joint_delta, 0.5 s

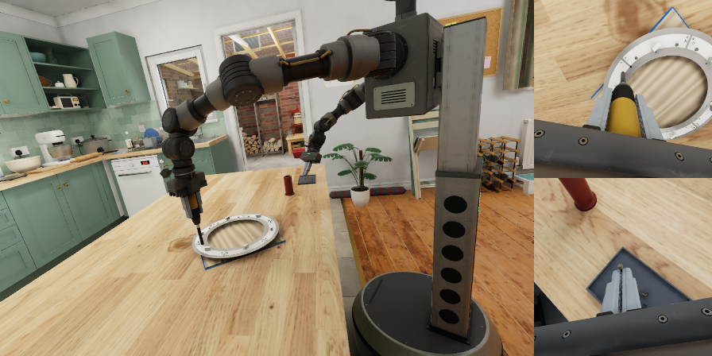R joints 70 26 -107 80 -28 6 -120, 560 -75 48, 11 60 -79, 99 -17 0, 2. L joints 90 54 -122 47 -66 21 -92, 518 652 144, -1 0 -100, 0 -100 0, 30. Torso joints 797. Base. Camera -186 1061 440, 65 -71 -28, -76 -63 -15

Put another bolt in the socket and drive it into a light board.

R500499500498499501500498 L488492497482507511496471
